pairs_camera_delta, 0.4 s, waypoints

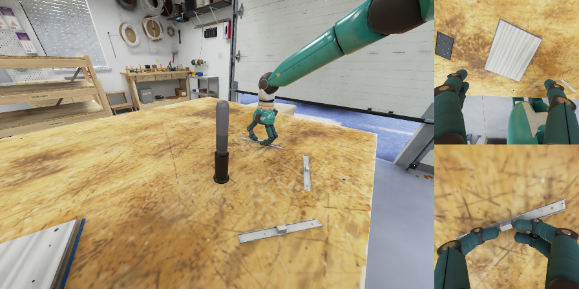R 181 -10 621, 0 87 50, 64 38 -66, 23, tips 0 -21 129, 12 20 131, -12 19 130. L -379 -59 -65, 0 87 50, 71 -35 61, 126, tips 0 75 145, 12 -74 147, -12 -74 147. Base. Head -45 30. Camera 307, 0 -87 -50

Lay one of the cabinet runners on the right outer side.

R: position x=+0 y=+4 z=+3 rotation rx=+0.1 ry=-0.1 rz=+0.0 grip=-1 thumb thumb_x=+0 thumb_y=+1 thumb_z=+0 index index_x=+0 index_y=-1 index_z=+0 middle middle_x=+0 middle_y=+0 middle_z=+0 | L: position x=+0 y=+0 z=+0 | base forward=+0 left=+0 turn_left=+0.0 | head pan=+0.1 tilt=+0.0
